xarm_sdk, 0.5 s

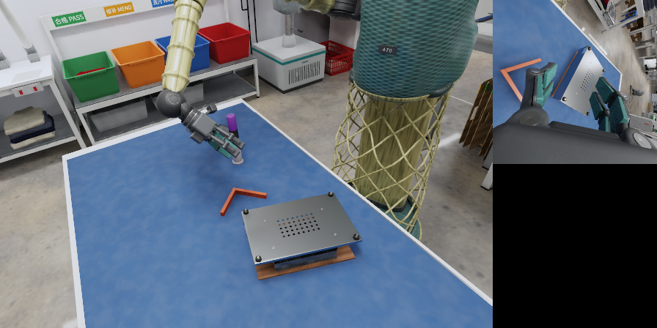R 743 -257 259, -31 67 -67, 36 74 57, 70. Base. Camera 1325 318 831, -59 -53 -61, -61 78 -9
arm.set_servo_cartesian([742.7, -256.7, 258.9, 139.5, -28.1, 176.2])
arm.set_gripper_position(532)
base.move(0.0, 0.0, 0.0)

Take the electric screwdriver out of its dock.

arm.set_servo_cartesian([660.0, -335.4, 290.2, 152.5, -9.9, 195.4])
